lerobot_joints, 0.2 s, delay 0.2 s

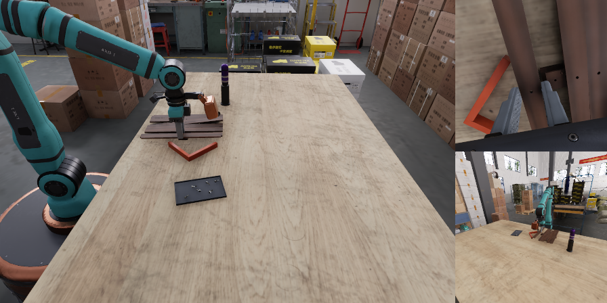R joints 1 -8 124 0 63 6, 540 -13 44, 1 0 -100, 13 99 0, 28. Base. Camera 601 -898 572, 10 81 -58, 99 -14 -1
{"j1.pos": 1.4, "j2.pos": -7.6, "j3.pos": 124.3, "j4.pos": -0.3, "j5.pos": 63.1, "j6.pos": 6.3, "grip.pos": 26, "forward.pos": 0.0, "left.pos": 0.0, "turn_left.pos": 0.0}

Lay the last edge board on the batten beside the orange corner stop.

{"j1.pos": -2.0, "j2.pos": -7.2, "j3.pos": 124.6, "j4.pos": -0.4, "j5.pos": 62.4, "j6.pos": 9.7, "grip.pos": 23, "forward.pos": 0.2, "left.pos": -0.1, "turn_left.pos": 0.0}
